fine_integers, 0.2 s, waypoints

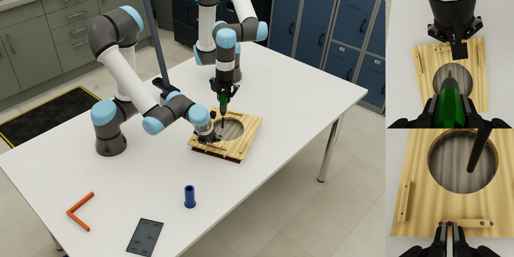R 441 -136 99, -21 43 -88, 92 38 -4, 6. L 434 -43 279, 0 -2 -100, -97 -26 0, 30. Camera 1286 -1002 1202, -56 51 -65, 69 72 -3
44069,-13587,9887,-15044,-22263,-3348,635,43374,-4286,27879,24803,-19097,188,3008

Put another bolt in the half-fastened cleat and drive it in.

44164,-13612,9688,-15071,-22262,-3330,526,43372,-4297,27984,24800,-19097,190,1839
